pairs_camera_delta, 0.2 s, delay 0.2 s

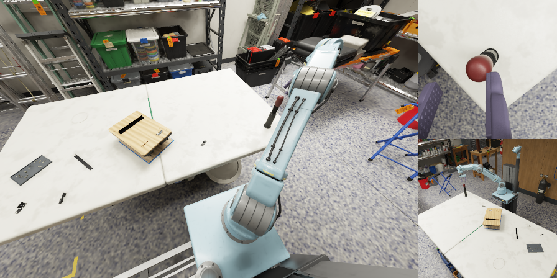R 403 -272 721, -46 48 75, 17 -78 61, 46. Base. Camera 678, 0 -62 -78

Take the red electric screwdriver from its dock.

position x=-3 y=-1 z=+4 rotation rx=+0.0 ry=-0.5 rz=-0.6
